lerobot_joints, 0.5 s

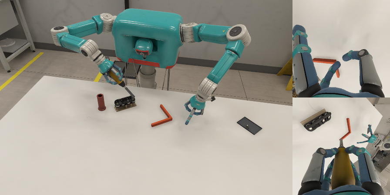R joints 79 52 -63 104 109 -58 1, 453 -44 997, -2 66 -75, 48 67 57, 28, tips 0 -19 123, 21 0 122, 0 23 122, -21 0 122. L joints 101 76 -126 102 -56 51 101, 418 367 839, -11 -22 -97, 17 96 -24, 11, tips 0 13 111, 95 0 110, 0 -12 110, -93 0 111. Torso joints 399. Base. Camera 1302 339 1649, -74 -20 -64, -27 96 2
{"right_j1.pos": 79.4, "right_j2.pos": 52.0, "right_j3.pos": -63.2, "right_j4.pos": 103.6, "right_j5.pos": 109.2, "right_j6.pos": -57.9, "right_j7.pos": 1.2, "right_grip.pos": 22, "right_thumb_x.pos": 0.0, "right_thumb_y.pos": -18.8, "right_thumb_z.pos": 123.2, "right_index_x.pos": 21.2, "right_index_y.pos": 0.0, "right_index_z.pos": 122.1, "right_middle_x.pos": 0.0, "right_middle_y.pos": 22.8, "right_middle_z.pos": 122.5, "right_ring_x.pos": -20.6, "right_ring_y.pos": 0.0, "right_ring_z.pos": 121.8, "left_j1.pos": 100.7, "left_j2.pos": 76.1, "left_j3.pos": -125.7, "left_j4.pos": 101.5, "left_j5.pos": -56.2, "left_j6.pos": 50.8, "left_j7.pos": 100.6, "left_grip.pos": 9, "left_thumb_x.pos": 0.0, "left_thumb_y.pos": 13.0, "left_thumb_z.pos": 111.3, "left_index_x.pos": 94.9, "left_index_y.pos": 0.0, "left_index_z.pos": 109.6, "left_middle_x.pos": 0.0, "left_middle_y.pos": -11.7, "left_middle_z.pos": 110.3, "left_ring_x.pos": -93.0, "left_ring_y.pos": 0.0, "left_ring_z.pos": 110.7, "t1.pos": 399.2, "forward.pos": 0.0, "left.pos": 0.0, "turn_left.pos": 0.0}

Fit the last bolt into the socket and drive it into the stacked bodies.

{"right_j1.pos": 70.0, "right_j2.pos": 48.6, "right_j3.pos": -53.6, "right_j4.pos": 90.6, "right_j5.pos": 121.9, "right_j6.pos": -64.8, "right_j7.pos": -32.6, "right_grip.pos": 11, "right_thumb_x.pos": 0.0, "right_thumb_y.pos": 6.6, "right_thumb_z.pos": 107.6, "right_index_x.pos": -12.7, "right_index_y.pos": -1.0, "right_index_z.pos": 98.9, "right_middle_x.pos": 2.0, "right_middle_y.pos": -12.2, "right_middle_z.pos": 99.5, "right_ring_x.pos": 13.4, "right_ring_y.pos": -1.0, "right_ring_z.pos": 97.8, "left_j1.pos": 97.2, "left_j2.pos": 88.6, "left_j3.pos": -125.3, "left_j4.pos": 96.5, "left_j5.pos": -61.0, "left_j6.pos": 54.8, "left_j7.pos": 100.6, "left_grip.pos": 10, "left_thumb_x.pos": 0.0, "left_thumb_y.pos": 13.6, "left_thumb_z.pos": 111.7, "left_index_x.pos": 96.2, "left_index_y.pos": 0.0, "left_index_z.pos": 108.4, "left_middle_x.pos": 0.0, "left_middle_y.pos": -13.1, "left_middle_z.pos": 110.7, "left_ring_x.pos": -96.1, "left_ring_y.pos": 0.0, "left_ring_z.pos": 108.1, "t1.pos": 396.9, "forward.pos": 0.0, "left.pos": 0.0, "turn_left.pos": 0.0}
